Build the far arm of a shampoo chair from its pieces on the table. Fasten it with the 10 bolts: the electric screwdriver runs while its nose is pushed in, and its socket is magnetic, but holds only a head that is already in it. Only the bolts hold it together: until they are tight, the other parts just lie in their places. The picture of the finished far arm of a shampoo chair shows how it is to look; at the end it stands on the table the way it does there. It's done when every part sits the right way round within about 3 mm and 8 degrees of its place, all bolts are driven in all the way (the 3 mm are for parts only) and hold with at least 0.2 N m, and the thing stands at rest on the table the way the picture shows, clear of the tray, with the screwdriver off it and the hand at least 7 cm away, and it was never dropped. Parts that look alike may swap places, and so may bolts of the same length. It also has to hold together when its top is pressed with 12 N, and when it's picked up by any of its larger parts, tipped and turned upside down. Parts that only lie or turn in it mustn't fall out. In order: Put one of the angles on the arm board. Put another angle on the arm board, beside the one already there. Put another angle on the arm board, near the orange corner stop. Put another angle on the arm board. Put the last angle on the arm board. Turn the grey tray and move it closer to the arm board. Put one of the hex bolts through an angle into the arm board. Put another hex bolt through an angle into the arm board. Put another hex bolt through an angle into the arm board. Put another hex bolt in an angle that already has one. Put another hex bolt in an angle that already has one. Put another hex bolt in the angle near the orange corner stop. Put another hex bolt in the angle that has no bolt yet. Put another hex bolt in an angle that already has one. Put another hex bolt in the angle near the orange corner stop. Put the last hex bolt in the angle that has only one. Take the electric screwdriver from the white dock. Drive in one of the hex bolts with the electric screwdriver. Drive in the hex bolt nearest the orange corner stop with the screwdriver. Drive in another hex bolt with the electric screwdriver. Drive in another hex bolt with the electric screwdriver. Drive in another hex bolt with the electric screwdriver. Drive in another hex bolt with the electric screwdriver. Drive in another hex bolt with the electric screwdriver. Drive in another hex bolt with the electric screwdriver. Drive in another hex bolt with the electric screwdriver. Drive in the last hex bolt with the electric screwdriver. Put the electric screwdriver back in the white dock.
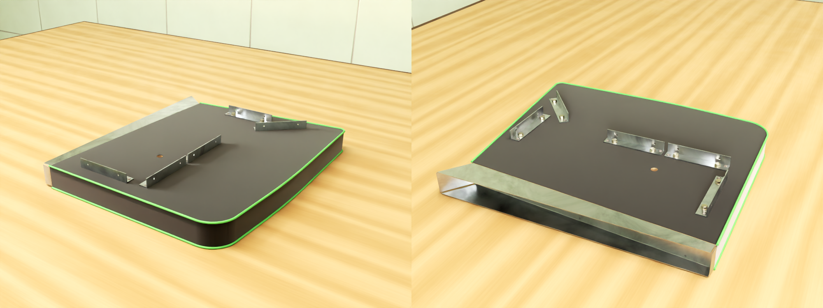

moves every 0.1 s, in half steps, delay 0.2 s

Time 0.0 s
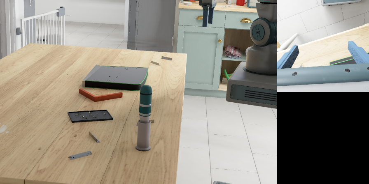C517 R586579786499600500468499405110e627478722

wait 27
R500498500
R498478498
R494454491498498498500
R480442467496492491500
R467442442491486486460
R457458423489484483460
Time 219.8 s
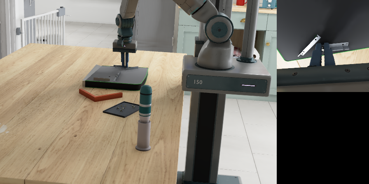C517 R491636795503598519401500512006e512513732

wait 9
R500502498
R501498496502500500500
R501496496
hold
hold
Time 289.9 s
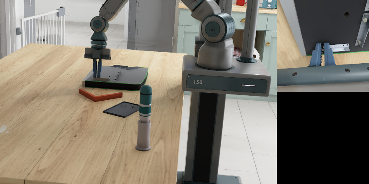C517 R461637742499597476600499492006e520515758

hold
hold
hold
hold
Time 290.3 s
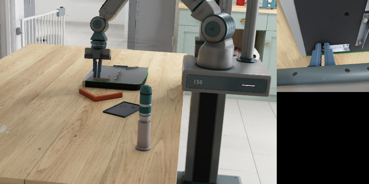C517 R461637742499597476600499492006e520515758

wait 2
R500500498500500500509
R502502498
R502504500
R502506500500500502509
R500504500500500502514
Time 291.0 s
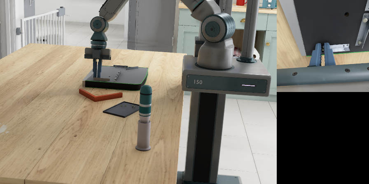C517 R462637742499597476600499492006e520515758

R500502500500500500504
R498502500500500500497
hold
R498502500500500500497
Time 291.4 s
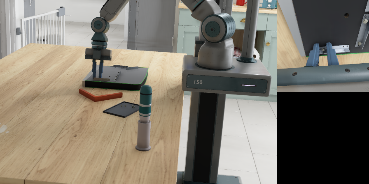C517 R462638742499597476600499492011e520515759

hold
R500500500500500500497
R500498500
R500494500
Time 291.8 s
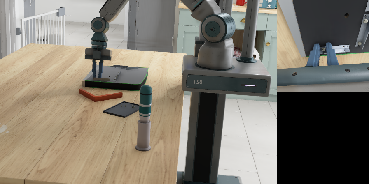C517 R462638742499597476600499492014e520515759

R500488500
R500482500
R502478502
R501476504
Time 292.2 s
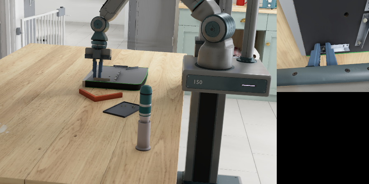C517 R462637742499597476600499492011e521514758

R501482504
hold
hold
hold
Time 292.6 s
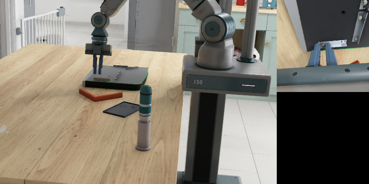C517 R462632742499597476600499492011e523511758

hold
Re498498491
hold
hold
hold
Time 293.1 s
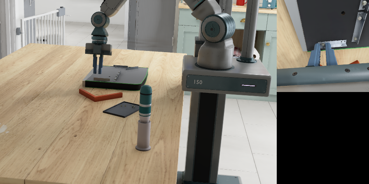C517 R462632743499597476600499492011e523511757

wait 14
R500494498
R500480492507500497500
R502466482513498497500
R506464460524496495500
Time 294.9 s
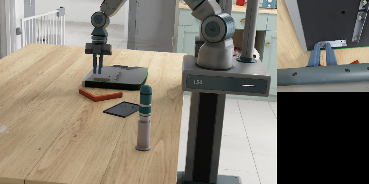C517 R462632742499597476600499492011e523511757

R510468443532496492505
R513476429538496494500
R518484426538496494500
R522490425538496494500
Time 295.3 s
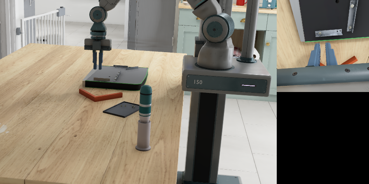C517 R463625735503600492600497493016e523504741

R525494421538494494500
R527498420538494496500
R529504420538494496500
R531508421537494498500
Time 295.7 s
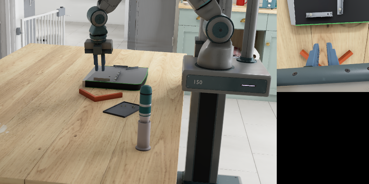C517 R467622718507598520600494496016e523501717

R533512421537492500500
R539514420537492500500
R541518421537492500500
R543522423536492502500e506550405
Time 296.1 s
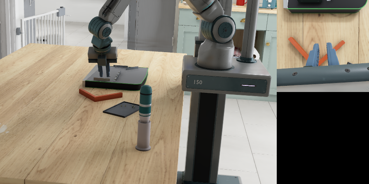C517 R473623703507590543600493498016e523505695

R544526426538492504500
R543530431538492506500
R542538437536492505500
R535544448536494505500
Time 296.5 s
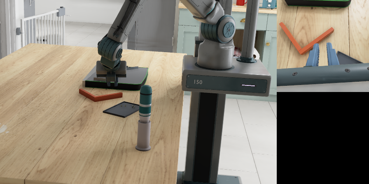C517 R483627684502572569600495503016e525516673

R527546459534494505500
R516538475520496504500
R508524491506498501500
hold
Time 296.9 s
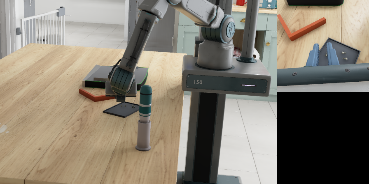C517 R490636672495552586600498507016e529534655

hold
R500500500
hold
hold
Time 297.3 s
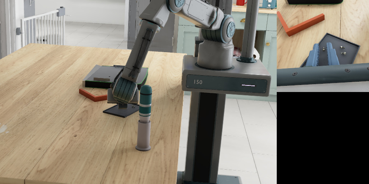C517 R491639671494549587600498508016e529538652

hold
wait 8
R500500500500500500494
R500504498500496502500
R503510496500494502500
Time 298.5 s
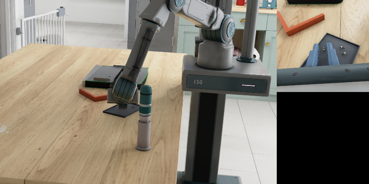C517 R491639671494549587600498508015e529538652

R504512499
R501510504500498500500
R499508506
R499506504
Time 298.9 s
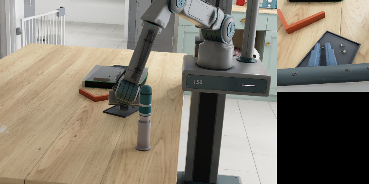C517 R492641671491549586599499511010e530538651

hold
hold
R500500502
R499502504
R499502506
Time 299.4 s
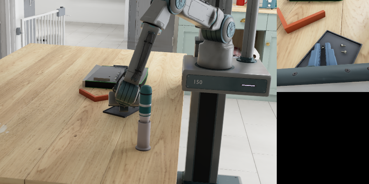C517 R492642671491549586599499511010e529539651

hold
R500502502
R500502502500500500490
hold
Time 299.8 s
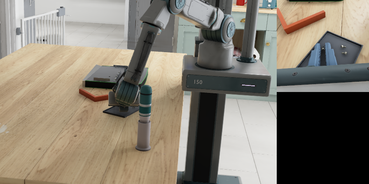C517 R492642672491549586599499511010e529539651

hold
hold
hold
hold
hold
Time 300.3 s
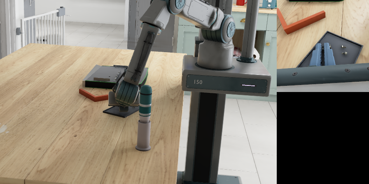C517 R492642672491549587599499511006e529539651

hold
hold
R500502500e535506471
hold
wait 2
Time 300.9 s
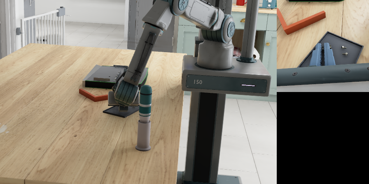C517 R491642673491549587599499511006e532539649

hold
hold
hold
hold
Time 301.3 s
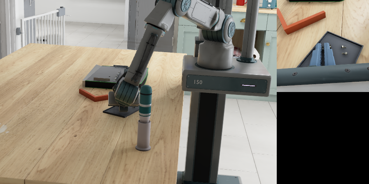C517 R491642672491549587599499511006e534540648

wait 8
R502498498
R502492498
R500482500
R500476500
R501464504
R500452510498500498500
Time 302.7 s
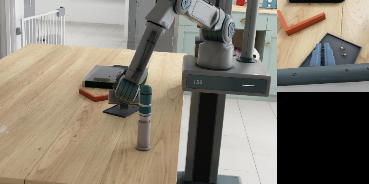C517 R492640672491549586599499511006e534538648

R493442531489502492500
R485436554483504484500
R483442572477504481500
R483454580474504480500
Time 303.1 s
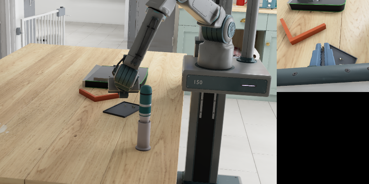C517 R491629677494554584599495511006e535528653

R486462585474506480500
R487466589474506480500
R489472592472504480500
R492478594469506481500
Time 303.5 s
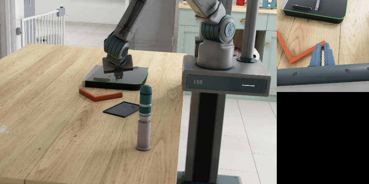C517 R487620695506569572598482509006e531511672

R492482594469506481500
R493486591471506484500
R495490591470504486500
R499492594468504485500
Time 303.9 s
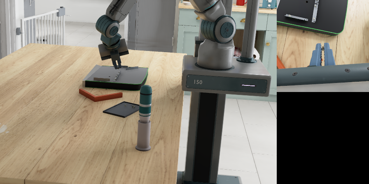C517 R485615715519582554595471511006e529501693

R501494594468504487500
R503498595470502489500
R504500595471500494500
R504502597470500496500
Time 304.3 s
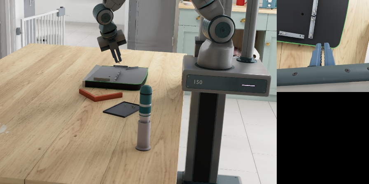C517 R485614735529590533592464516006e528497712

R504504595472498498500
R506506595473496501500
R509506592472492504500
R512510590474488507500
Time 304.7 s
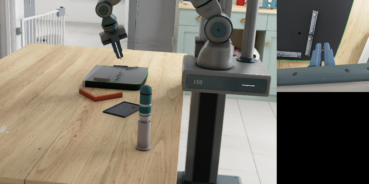C517 R486615756532594514591466524006e528498729

R516516591475484511500
R516520589475482513500
R517528583476480515500e523520587
R515538575480476516500
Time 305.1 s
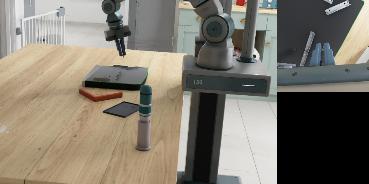C517 R488618776526597498589477539006e530500746

R514550560484474517500
R509560545486476516500
R504552528490484510500
R502534511
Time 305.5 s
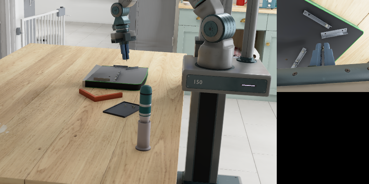C517 R491625790517598488584492554005e534505764

R500516500
R500504500502500500500
hold
hold
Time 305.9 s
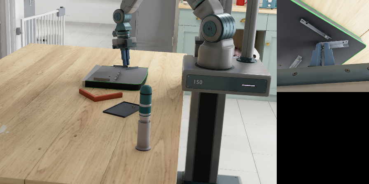C517 R492634793514598484580498560005e534510770

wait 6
R502502500
R504508499498500500500
R506514499496500501500
R502514500
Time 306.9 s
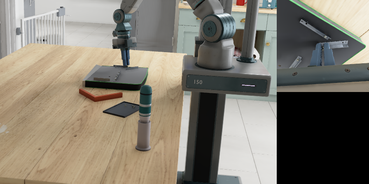C517 R492634793514598485580498560005e534510770

R502510500
R500506500
R500504500
R500504500
